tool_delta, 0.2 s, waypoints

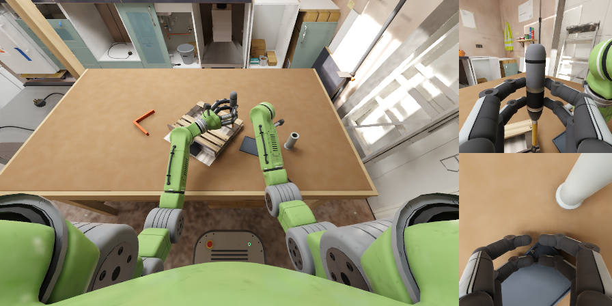R 200 663 475, 31 94 16, 45 0 -89, 9, tips 18 -13 130, 18 12 130, -18 12 130, -18 -12 130. L 13 482 534, 77 -1 64, 64 1 -77, 23, tips 19 19 146, 18 -20 146, -18 -20 146, -18 19 145. Base. Head 0 58. Camera 1431, 0 85 53, 100 0 0

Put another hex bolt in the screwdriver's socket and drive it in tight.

R500500502500500500491t500507500i500492500m500493500r500507501 L500500499501500499486t500469484i501544473m501544473r501459476 B500499500 E502500
